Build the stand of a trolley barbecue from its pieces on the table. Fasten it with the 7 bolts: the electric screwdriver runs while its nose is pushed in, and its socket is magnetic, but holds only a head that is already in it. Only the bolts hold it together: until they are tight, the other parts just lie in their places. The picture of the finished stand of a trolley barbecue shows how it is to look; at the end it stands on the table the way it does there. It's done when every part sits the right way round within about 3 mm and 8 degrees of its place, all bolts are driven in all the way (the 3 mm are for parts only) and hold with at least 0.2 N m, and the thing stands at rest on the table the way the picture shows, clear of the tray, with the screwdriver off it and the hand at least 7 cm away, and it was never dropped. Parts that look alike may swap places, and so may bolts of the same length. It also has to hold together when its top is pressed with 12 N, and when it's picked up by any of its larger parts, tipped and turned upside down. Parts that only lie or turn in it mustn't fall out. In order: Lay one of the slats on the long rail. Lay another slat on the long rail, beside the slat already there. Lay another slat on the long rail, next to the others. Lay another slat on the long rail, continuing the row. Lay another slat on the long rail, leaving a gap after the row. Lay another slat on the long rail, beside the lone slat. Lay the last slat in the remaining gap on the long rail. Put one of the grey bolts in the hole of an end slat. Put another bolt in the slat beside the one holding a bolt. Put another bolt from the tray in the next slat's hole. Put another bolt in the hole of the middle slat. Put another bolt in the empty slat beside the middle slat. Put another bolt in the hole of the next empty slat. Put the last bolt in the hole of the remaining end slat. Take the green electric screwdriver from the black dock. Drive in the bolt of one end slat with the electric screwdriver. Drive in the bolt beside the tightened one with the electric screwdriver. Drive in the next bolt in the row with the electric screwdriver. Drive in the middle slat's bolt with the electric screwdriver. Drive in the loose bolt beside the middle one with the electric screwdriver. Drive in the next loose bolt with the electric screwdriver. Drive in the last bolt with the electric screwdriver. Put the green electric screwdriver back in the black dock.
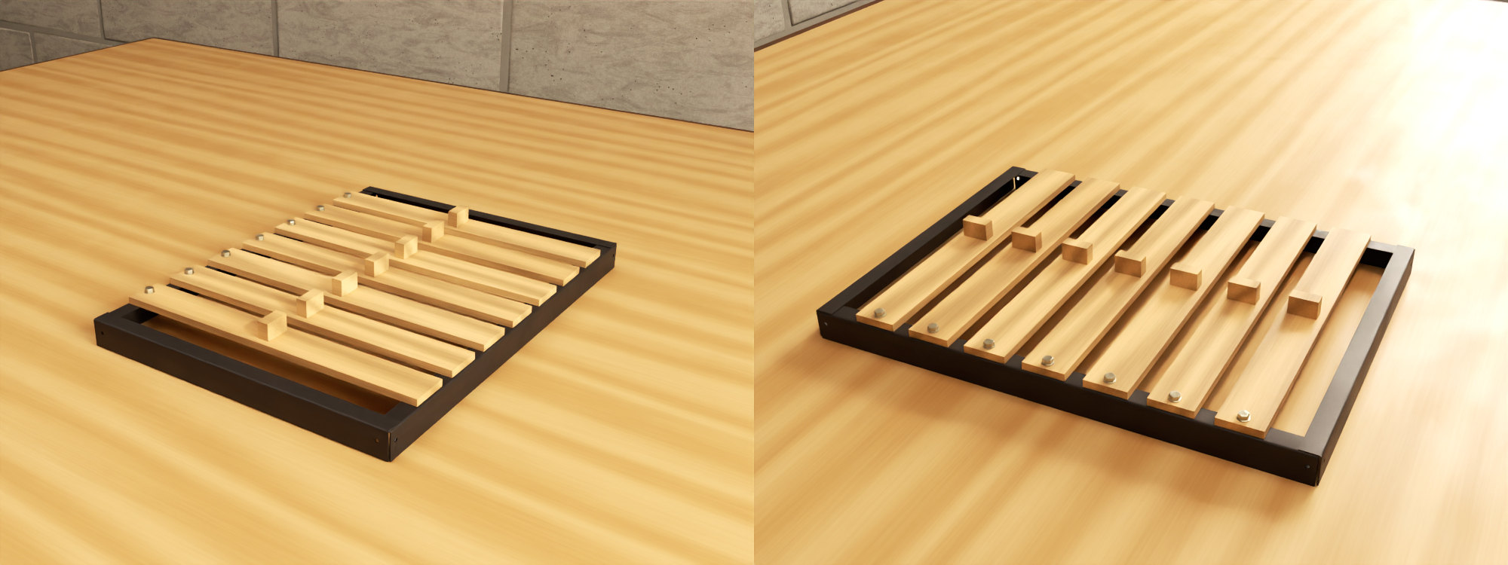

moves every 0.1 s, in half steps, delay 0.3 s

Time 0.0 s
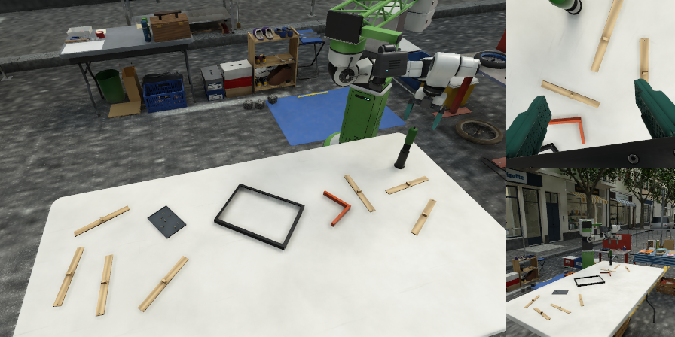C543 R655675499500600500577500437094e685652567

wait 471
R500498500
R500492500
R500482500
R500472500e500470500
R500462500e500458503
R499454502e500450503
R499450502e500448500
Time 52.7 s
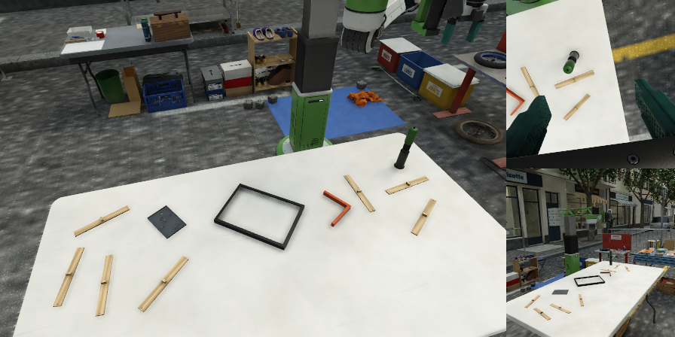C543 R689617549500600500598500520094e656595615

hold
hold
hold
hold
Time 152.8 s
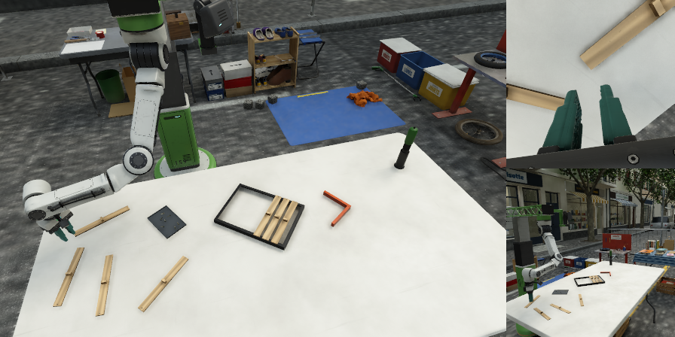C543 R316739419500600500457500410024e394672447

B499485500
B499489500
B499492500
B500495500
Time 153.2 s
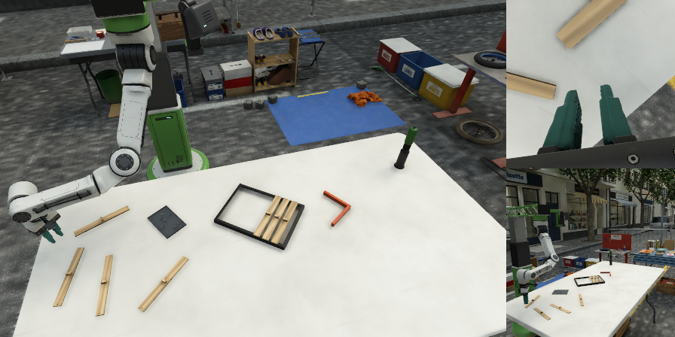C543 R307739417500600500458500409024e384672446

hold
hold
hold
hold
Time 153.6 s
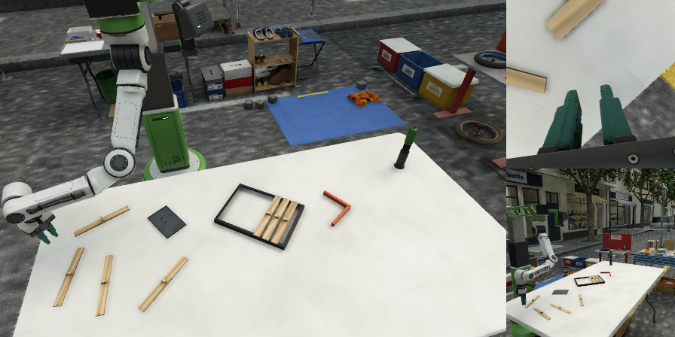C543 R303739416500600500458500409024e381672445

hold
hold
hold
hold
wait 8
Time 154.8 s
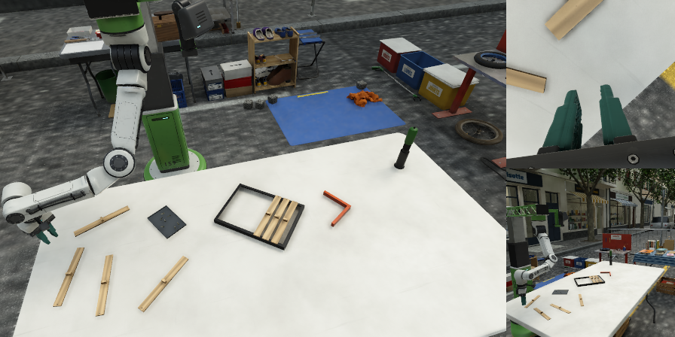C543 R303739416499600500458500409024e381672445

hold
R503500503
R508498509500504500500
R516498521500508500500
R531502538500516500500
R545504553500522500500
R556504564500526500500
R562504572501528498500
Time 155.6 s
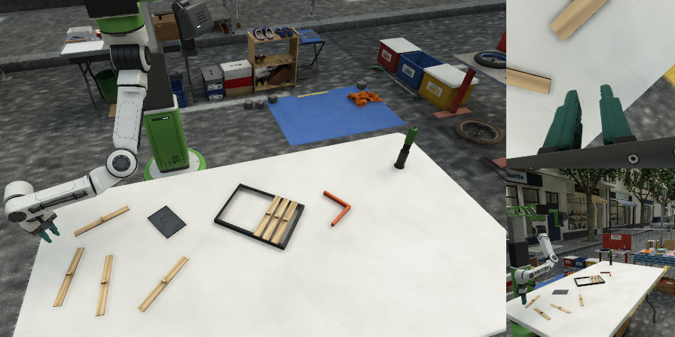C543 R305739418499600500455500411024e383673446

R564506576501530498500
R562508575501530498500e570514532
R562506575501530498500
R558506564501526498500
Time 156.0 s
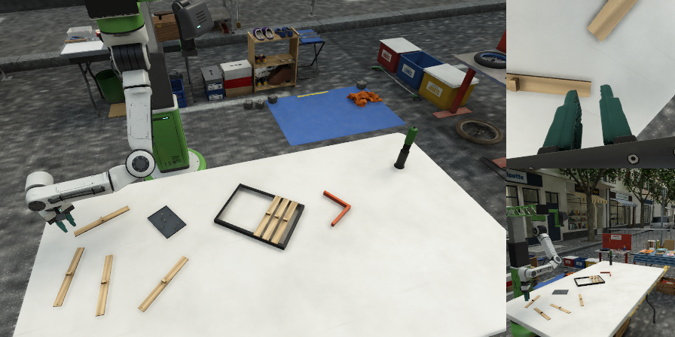C543 R316740431499600500440499420024e397679453

R546512551501520498500
R529516534501514498500
R514518517
R505514504
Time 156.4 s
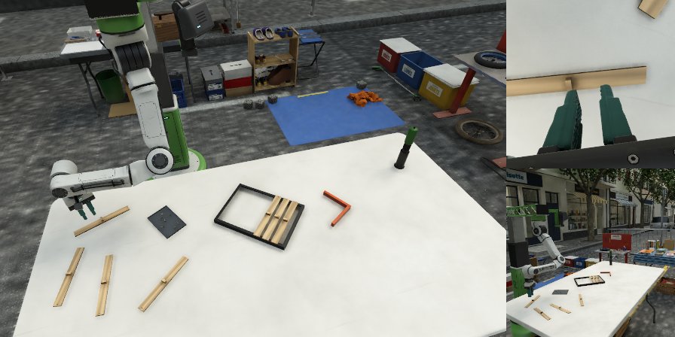C543 R329741446499600500424499435024e411682460

R500508500
hold
hold
hold
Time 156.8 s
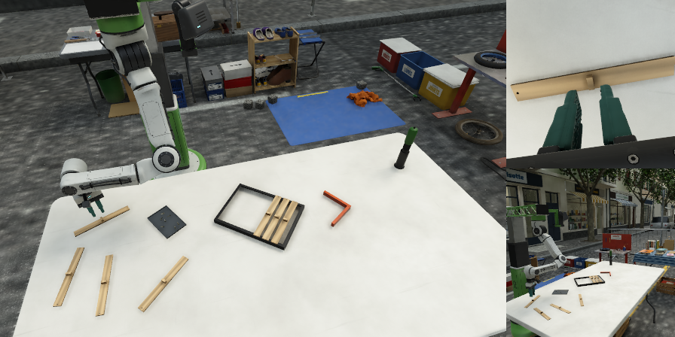C543 R333745451500600500420500440024e415682461

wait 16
R500502500
R501512498
R503522500
R503532500
R503536500
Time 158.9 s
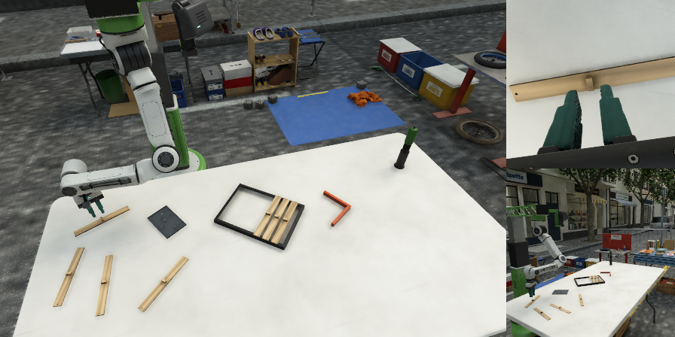C543 R332745451500600500420500439024e415682461

R502530501
R500520500
R498514499
R497512500
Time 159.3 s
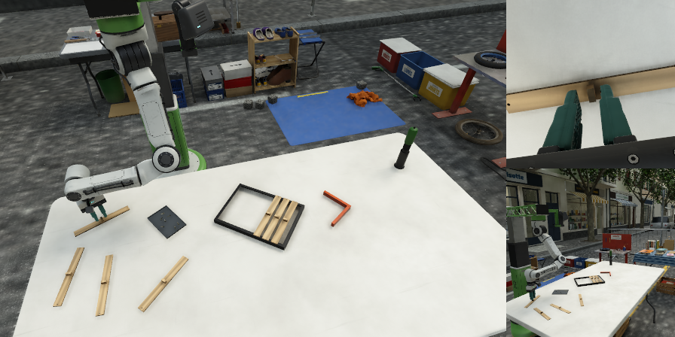C543 R333752451500600500420500439024e415683463

hold
hold
R500500500500500500476
hold
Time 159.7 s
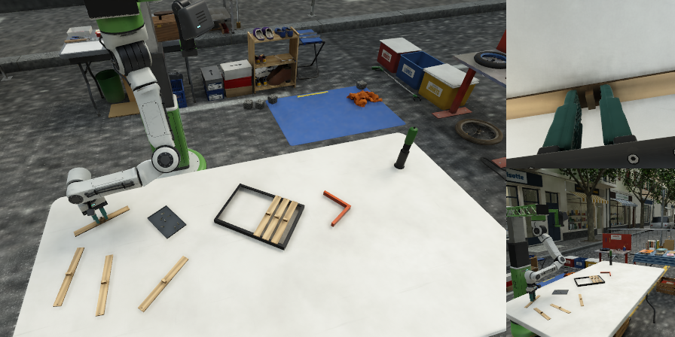C543 R333755451500600500420500439024e414683463

hold
R500498500
hold
hold
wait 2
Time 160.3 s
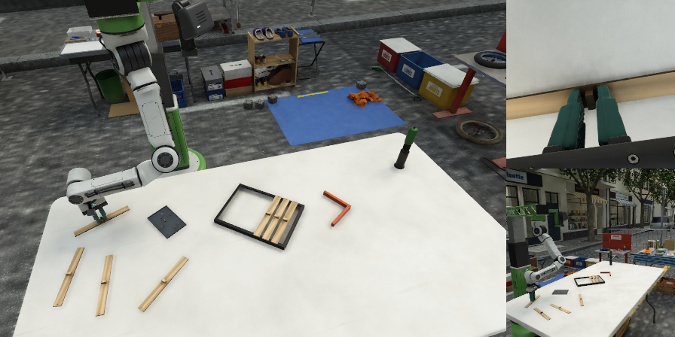C543 R333755451500600500420500439013e414683463

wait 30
R500494500
R500482500
R507464501
R520446501500498500500
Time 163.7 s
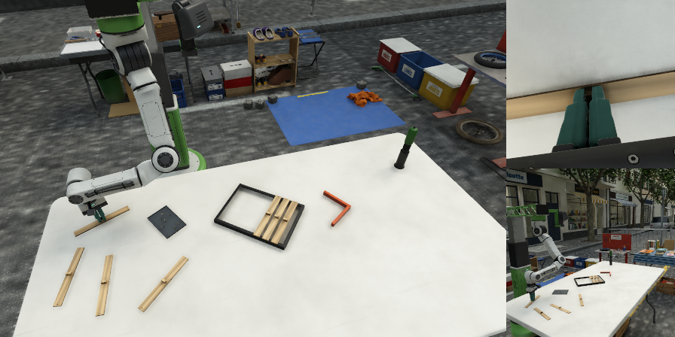C543 R333755451500600501420500439007e414683463

R544442500500496500500
R572450500500494500500
R592466501501492498500
R601482506501492498500
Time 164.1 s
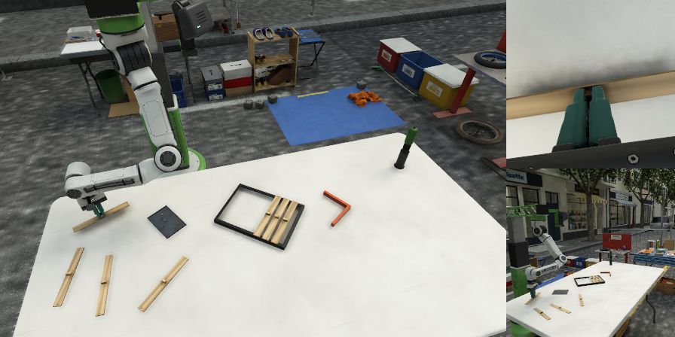C543 R336747451499600500421500439007e417681462

R604492506501492498500e593464538
R604496503500492500500
R604496503500492500500
R606498504501492498500
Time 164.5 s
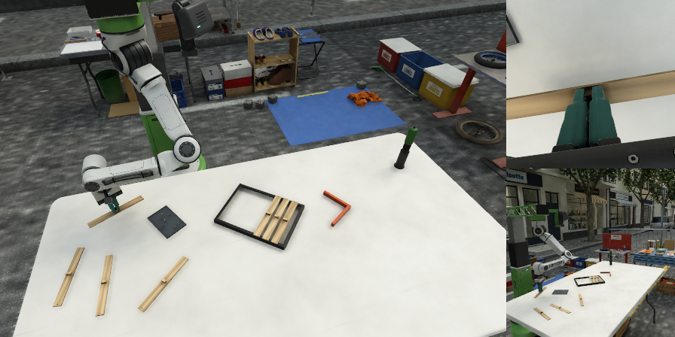C543 R355740451499600500424499434007e434675465

R606498504501492498500e576450555
R604498506500490500500
R604500506500490500500
R606500504501492498500
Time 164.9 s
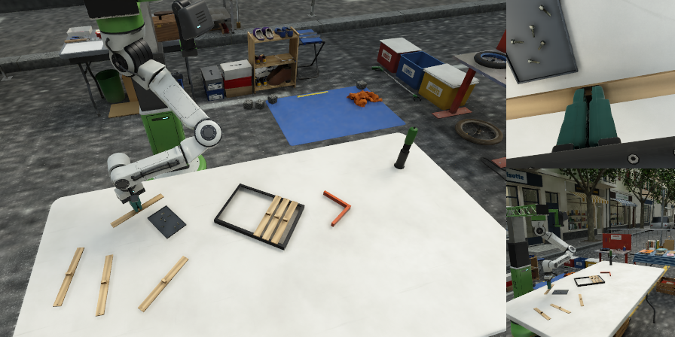C543 R378740452500600500429500430007e453665474

R607500503501492498500e553444562
R608498501500492500500
R607498503500492500500
R606498504500490500500
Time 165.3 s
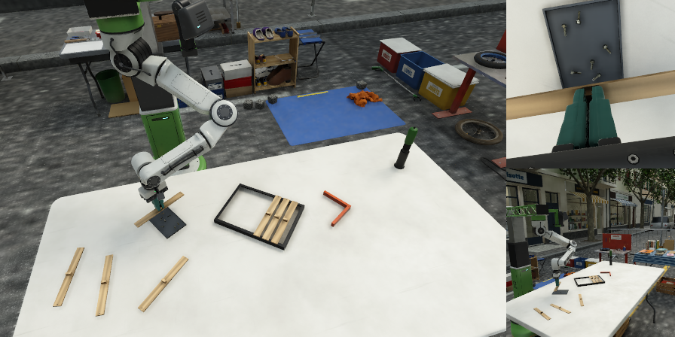C543 R400740453500600500433500425007e467653487

R604498503500490500500
R604500503500492500500e519460552
R604500503500492500500
R604498503500492500500
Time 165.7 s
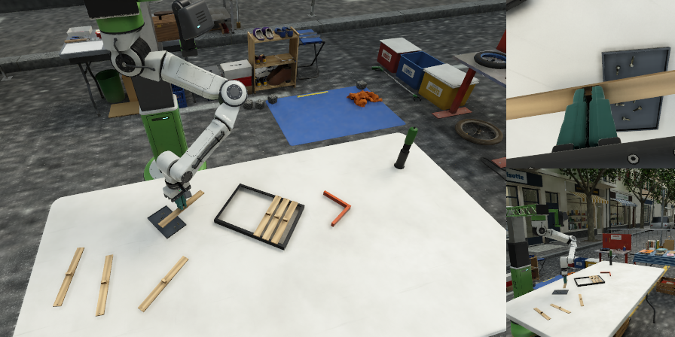C543 R423739453500600500439500421007e476641500

R604498503500492500500
R606498504500490500500
R607498503498490499500
R607498503498492499500
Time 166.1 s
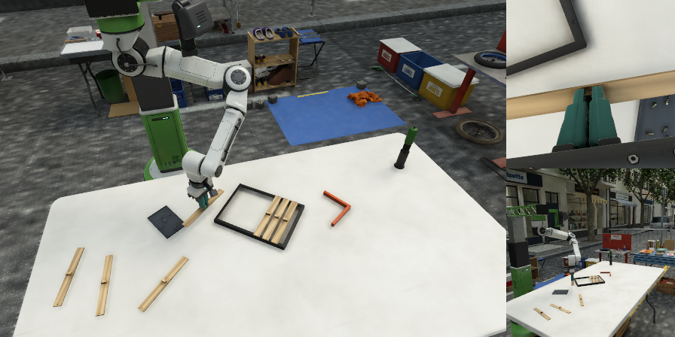C543 R445739454500600500443500418007e480633510

R605496502500492500500
R604494503500492500500
R603496505500492500500
R603502505498490499500
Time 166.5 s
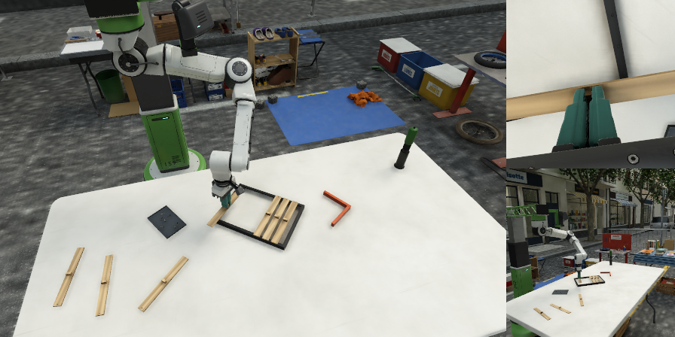C543 R468739454500600500449500414007e481628517

R592514501498492499500
R576530503500494500500
R550536502e494530482
R522532502500498497500
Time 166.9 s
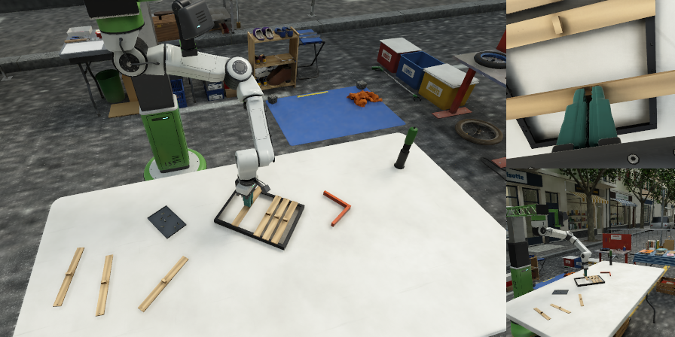C543 R490739455500600500455499411007e480629520

R504524501
R500520500
R500514500
hold
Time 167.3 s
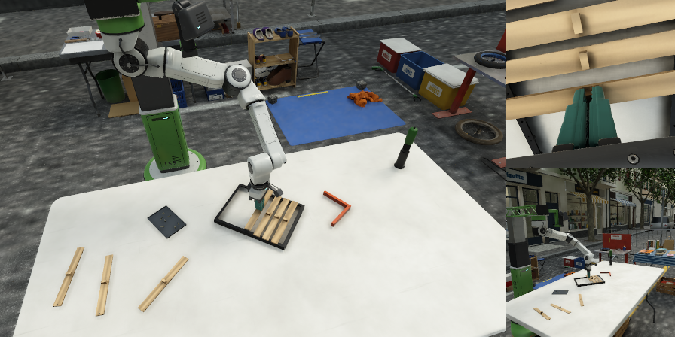C543 R499746455500600500457500410007e479636517

hold
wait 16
R500502500502500501500
R501504498500502503500
R501506498500502503500
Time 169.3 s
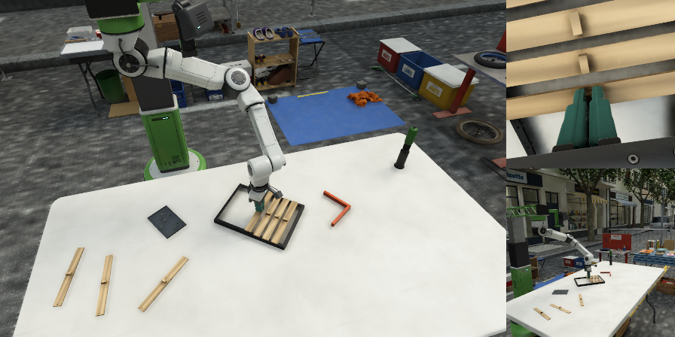C543 R499748455501600500457500410007e478638517

R500506500
R498506499
hold
R499502502
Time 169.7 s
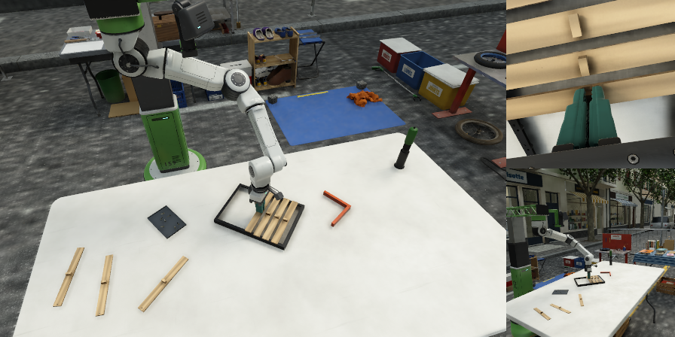C543 R499749455499600500456500410007e478639516

hold
R499502502
R500502500
R502504501
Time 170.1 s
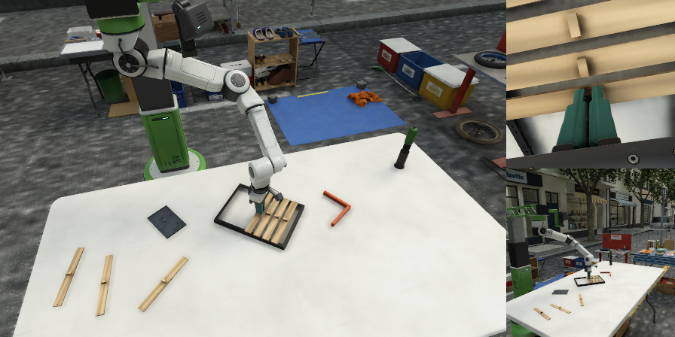C543 R499750455499600500456500410007e478640516

R500498500
hold
hold
hold
hold
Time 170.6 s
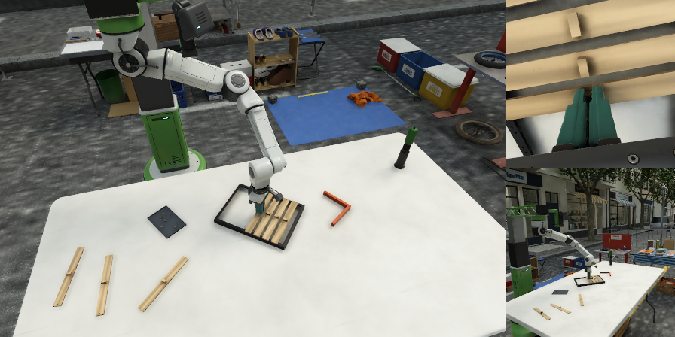C543 R499750455499600500456500410007e477640516

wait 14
R500500500500500500517
hold
hold
hold
hold
hold
hold
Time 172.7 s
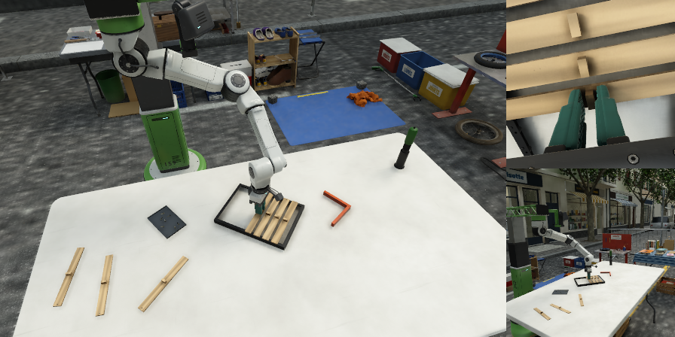C543 R499750455499600500456500410021e477640516

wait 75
R497490500
R496480499
R478470489500496500500
R452464473500494500500
R431468461500492500500
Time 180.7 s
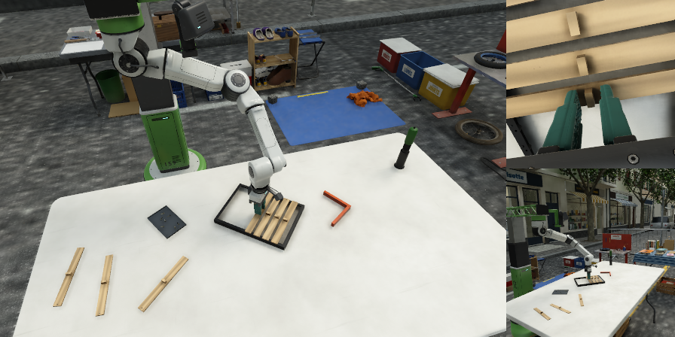C543 R499750455499600500456500410024e478640516

R416478454500488500500e508478468
R409490453500488500500
R409496453500488500500
R409498450500486500500
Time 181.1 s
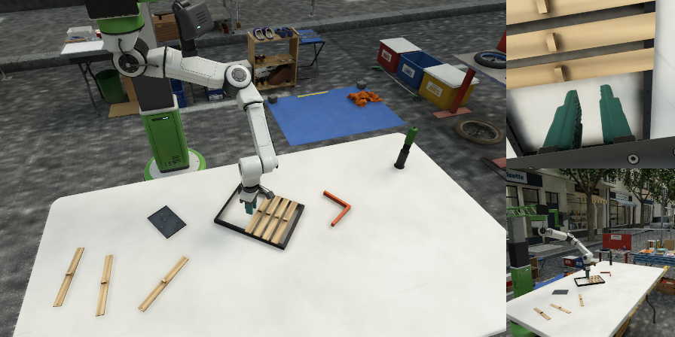C543 R488743449499600500461499408024e479635515

R409498447500488500500e493506440
R407496449500488500500
R407494452500488500500
R407498452500488500500
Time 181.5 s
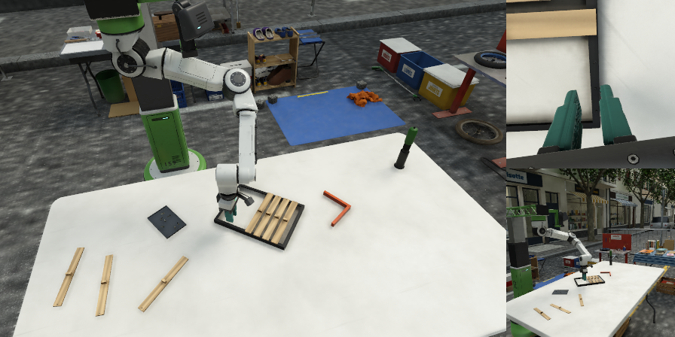C543 R468742438499600500470499405024e480634506

R409500450500488500500e481516432
R407500452500486500500
R406498453500488500500
R406496453500488500500
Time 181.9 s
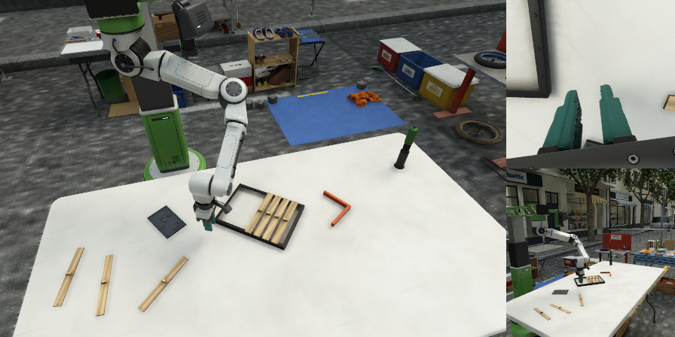C543 R448741428500600500478500402024e477636493

R410498451500488500500e464520431
R410500451500488500500
R410502451500488500500
R409502450500488500500
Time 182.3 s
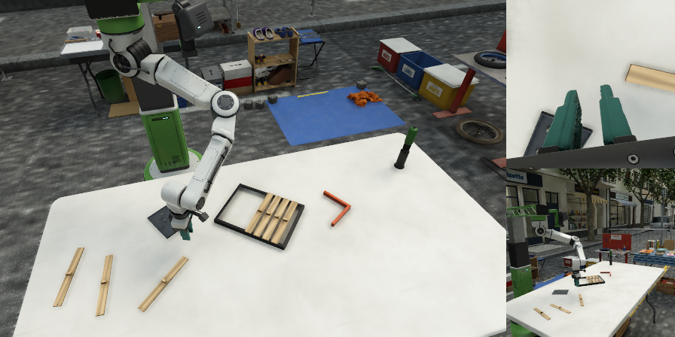C543 R429741418500600500488500401024e471641479

R412502450500488500500e444518433
R410500451500488500500
R410498451499488502500
R409498453499488502500
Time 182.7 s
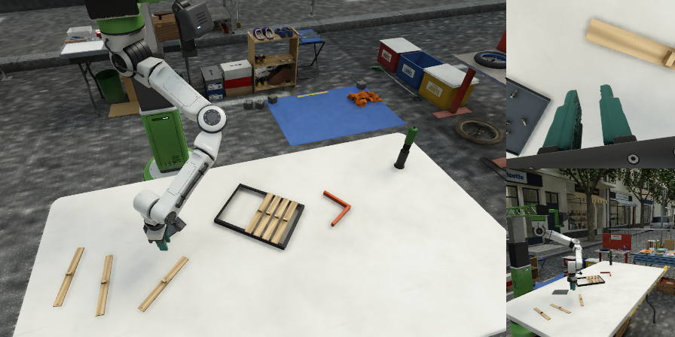C543 R409742407500600500497500400024e461646464

R409498453498486499500e429508441
R407500452498486499500
R407500449500488500500
R410500449500488500500
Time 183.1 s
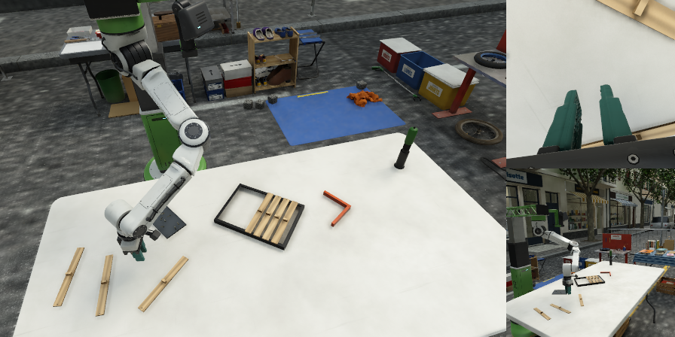C543 R390741397499600500506500400024e448649451

R413500451498488499500e413500454
R425504461497490500500
R443508468499494502500
R467514480499496502500
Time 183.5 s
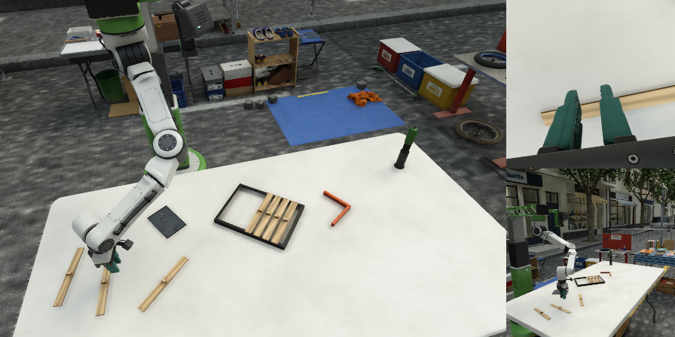C543 R371742387500600501516501401024e429651439

R486516491
R498510499
hold
hold
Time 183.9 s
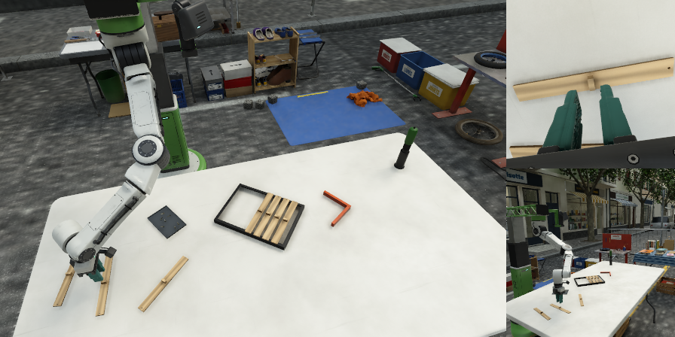C543 R360744381500600500520500402024e415652434

hold
hold
hold
hold
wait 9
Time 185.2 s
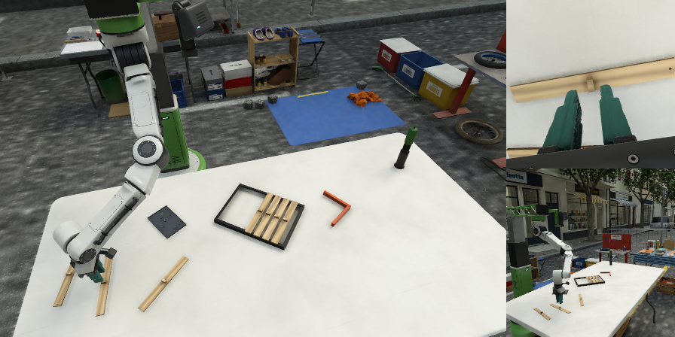C543 R360745381500600500520500402024e415653434

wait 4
R500502500
R499512502
R499524502
R497532500
R498534499
R500528500
R502520501
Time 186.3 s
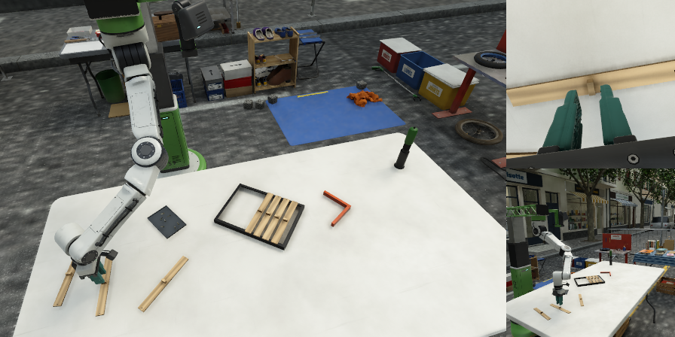C543 R360749381500600500520500402024e414654434

R502514501
R500512500
hold
R500502500
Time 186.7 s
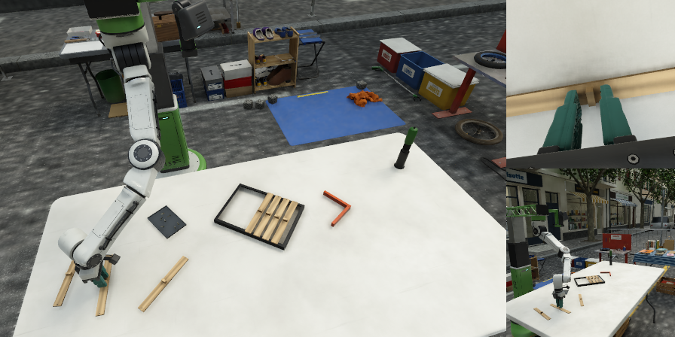C543 R360754381500600500520500402024e410657435

R500500500500500500476
hold
hold
hold
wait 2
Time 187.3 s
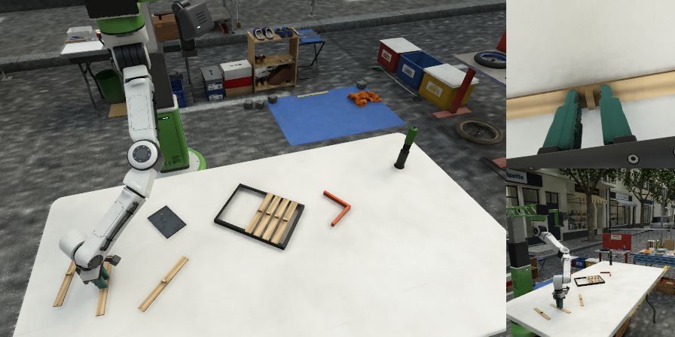C543 R360756381500600500520500402024e409658436

hold
hold
hold
hold
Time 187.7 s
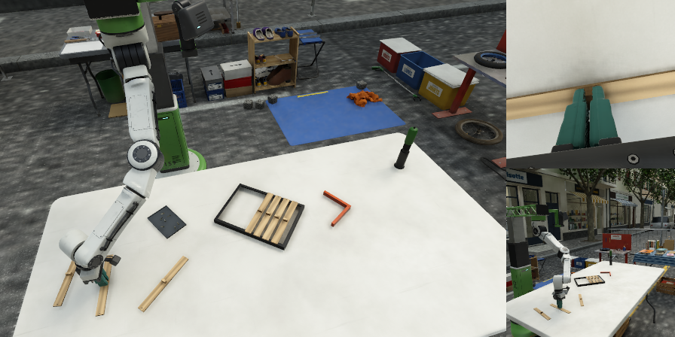C543 R360755381500600500520500402007e409658436

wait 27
R500488500
R500476500e512484492
R507456504500496500500
R517442511500490500500
R538442529501476498500
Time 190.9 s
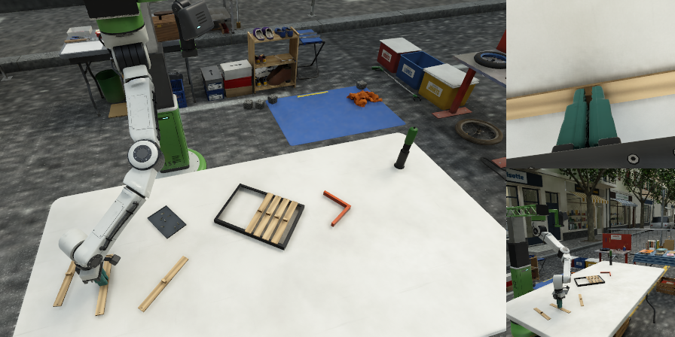C543 R360754381500600500520500402007e410658435

R560454547501462498500
R575472560502452501500e598494545
R582484568502448501500
R585492570503446500500
